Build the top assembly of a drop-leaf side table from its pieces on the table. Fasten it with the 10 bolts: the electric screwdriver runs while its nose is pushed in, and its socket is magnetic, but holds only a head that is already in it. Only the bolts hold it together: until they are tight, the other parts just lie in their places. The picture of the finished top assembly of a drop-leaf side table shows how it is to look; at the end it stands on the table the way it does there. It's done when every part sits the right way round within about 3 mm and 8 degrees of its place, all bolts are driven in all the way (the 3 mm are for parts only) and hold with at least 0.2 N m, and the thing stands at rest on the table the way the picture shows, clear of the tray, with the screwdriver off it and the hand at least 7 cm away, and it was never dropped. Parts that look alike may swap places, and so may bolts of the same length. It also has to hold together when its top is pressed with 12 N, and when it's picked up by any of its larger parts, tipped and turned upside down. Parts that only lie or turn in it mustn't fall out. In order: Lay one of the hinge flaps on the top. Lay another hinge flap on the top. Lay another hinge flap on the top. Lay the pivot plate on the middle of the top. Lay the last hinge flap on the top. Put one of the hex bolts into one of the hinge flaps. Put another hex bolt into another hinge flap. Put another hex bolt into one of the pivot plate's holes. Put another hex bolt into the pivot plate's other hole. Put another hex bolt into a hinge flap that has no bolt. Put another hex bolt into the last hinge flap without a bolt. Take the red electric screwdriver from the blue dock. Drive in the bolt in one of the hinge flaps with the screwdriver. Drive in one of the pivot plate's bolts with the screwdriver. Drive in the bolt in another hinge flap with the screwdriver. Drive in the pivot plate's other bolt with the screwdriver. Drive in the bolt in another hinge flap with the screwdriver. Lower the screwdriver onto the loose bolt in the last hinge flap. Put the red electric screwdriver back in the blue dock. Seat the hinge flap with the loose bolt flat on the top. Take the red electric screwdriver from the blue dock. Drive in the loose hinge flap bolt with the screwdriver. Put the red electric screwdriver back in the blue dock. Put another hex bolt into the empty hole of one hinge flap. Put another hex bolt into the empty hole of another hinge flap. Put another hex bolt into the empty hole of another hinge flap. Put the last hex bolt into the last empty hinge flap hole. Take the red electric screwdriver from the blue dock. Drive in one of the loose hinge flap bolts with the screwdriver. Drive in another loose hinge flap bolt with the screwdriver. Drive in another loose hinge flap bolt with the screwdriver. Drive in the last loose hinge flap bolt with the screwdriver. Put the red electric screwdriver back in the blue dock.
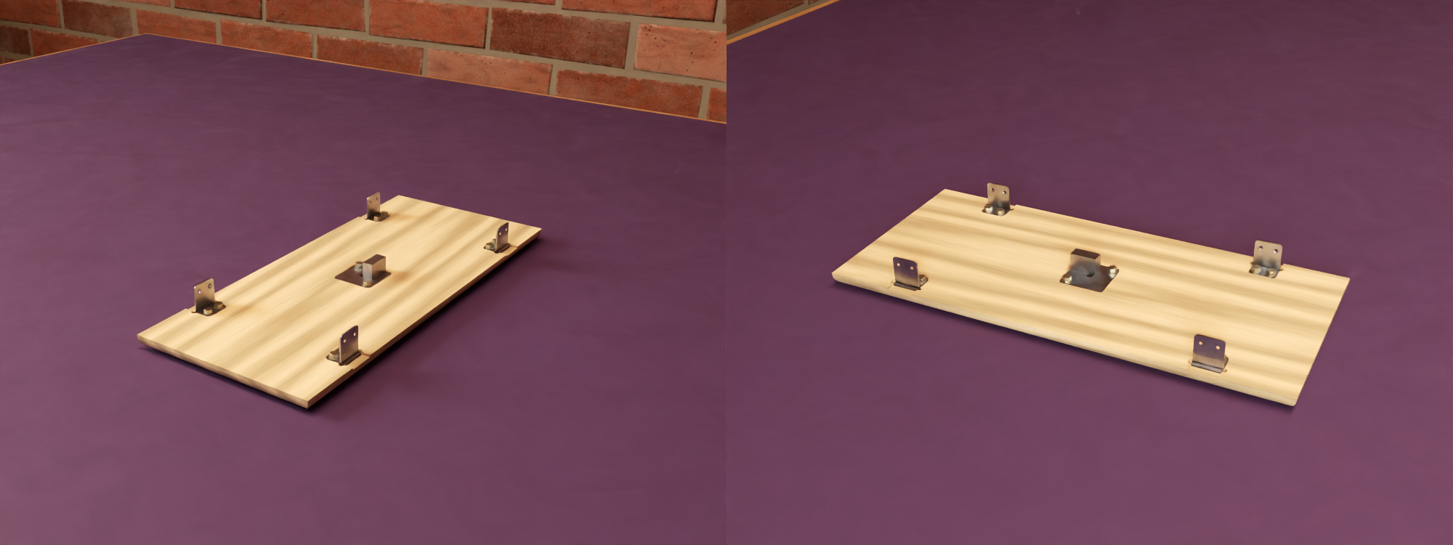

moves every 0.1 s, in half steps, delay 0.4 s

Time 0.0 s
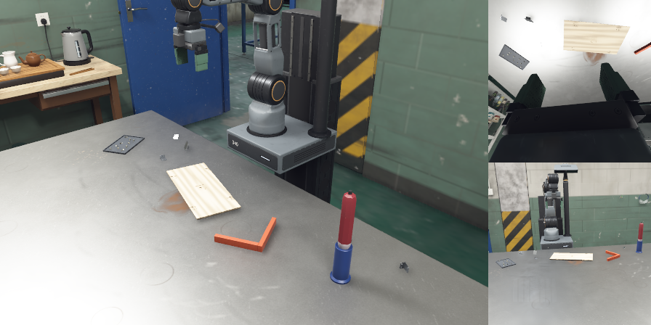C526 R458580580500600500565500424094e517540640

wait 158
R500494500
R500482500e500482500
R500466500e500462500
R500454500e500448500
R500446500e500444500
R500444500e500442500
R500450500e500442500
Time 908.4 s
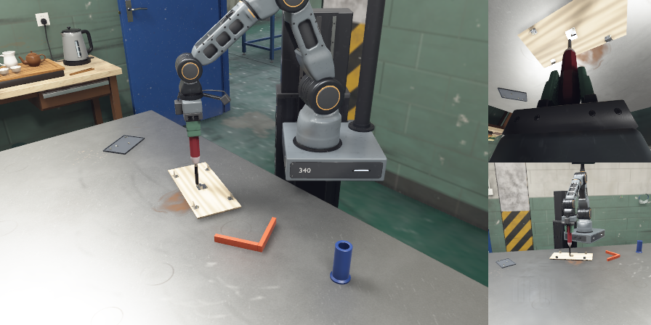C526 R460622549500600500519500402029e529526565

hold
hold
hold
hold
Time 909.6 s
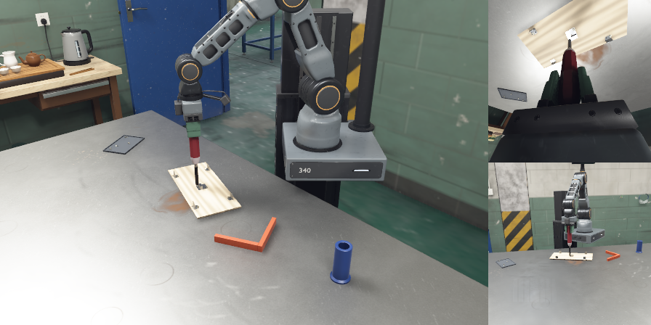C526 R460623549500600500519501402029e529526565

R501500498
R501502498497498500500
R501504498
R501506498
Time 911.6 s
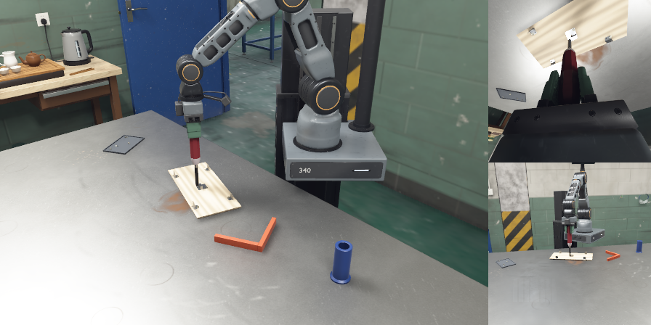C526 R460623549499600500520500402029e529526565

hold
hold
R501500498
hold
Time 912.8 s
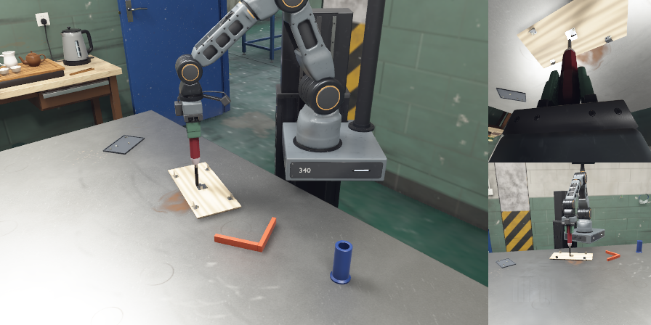C526 R460623549500600500520500402029e529526565

hold
hold
hold
hold
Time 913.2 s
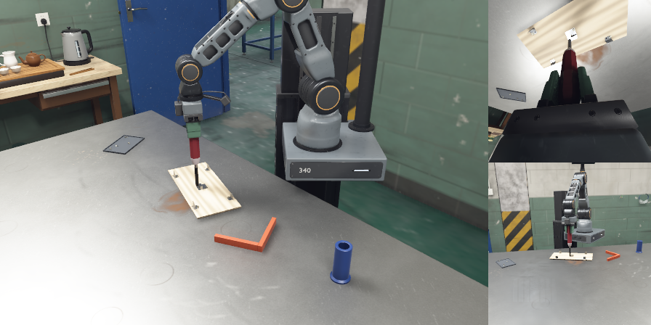C526 R460623549500600500520500402029e529526565

hold
R500502500
R500506500
R500508500
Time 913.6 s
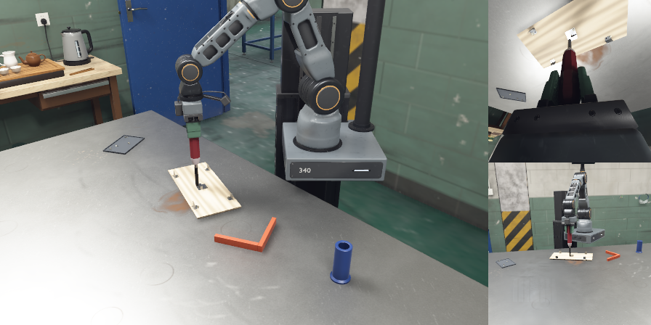C526 R460623549500600500520500402029e529526565

R498508499
R498510499
R500512497
R500514497
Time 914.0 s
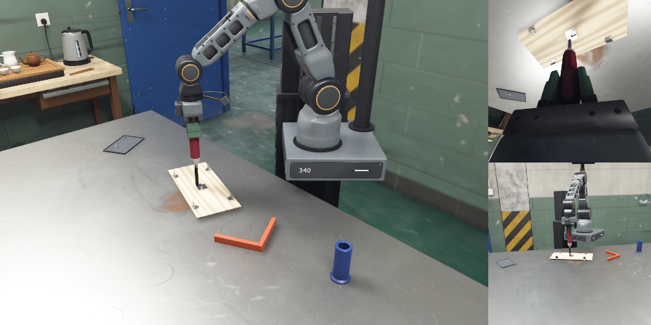C526 R460624549500600500520500402029e529526565

R500514500
R500516500
R500518500
R501520498
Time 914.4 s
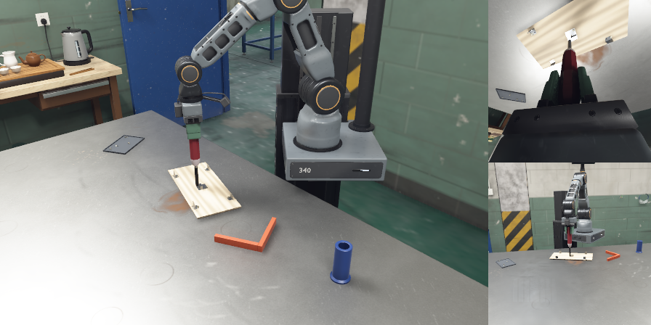C526 R460624549500600501520501402029e528527565

hold
R500520500
hold
hold
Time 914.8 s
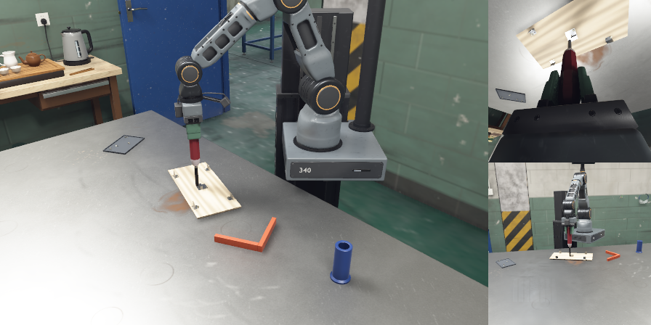C526 R460624549500600500520500402029e528527565

hold
R498520499
hold
hold
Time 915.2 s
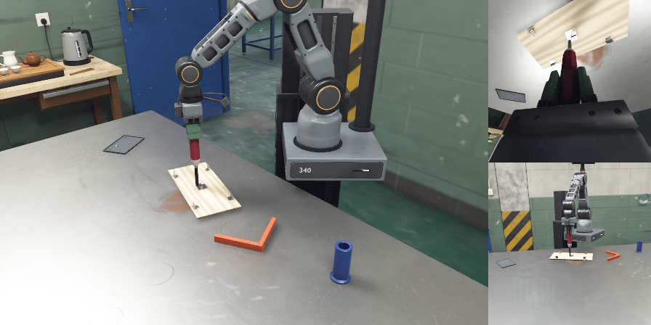C526 R460624549500600500520500402029e528527565

hold
hold
hold
hold
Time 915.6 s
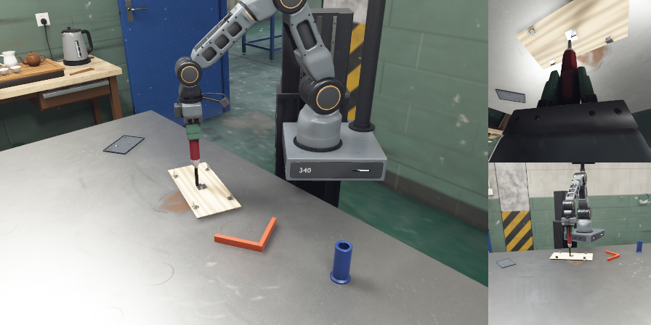C526 R460625549500600500520500402029e527527565

hold
R500520500
hold
hold
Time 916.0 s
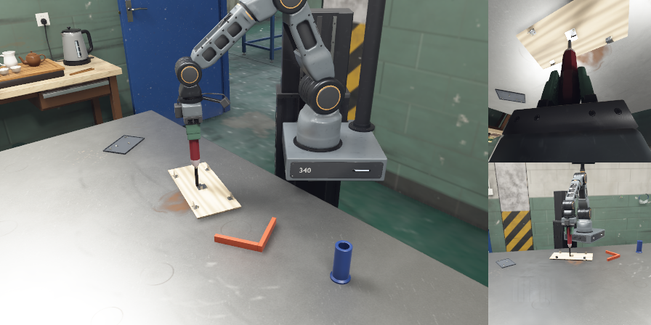C526 R460625549500600500520500402029e527527565

hold
hold
hold
hold
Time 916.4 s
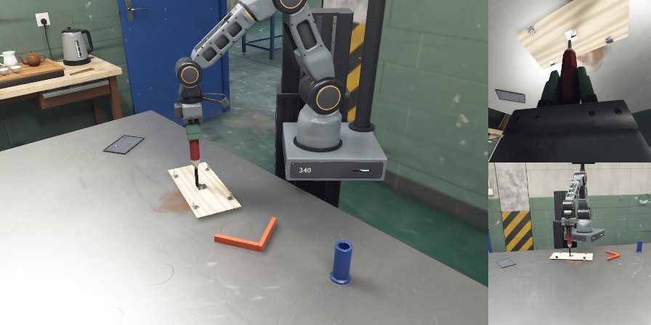C526 R460625549500600500520500402029e527527565

hold
hold
hold
hold
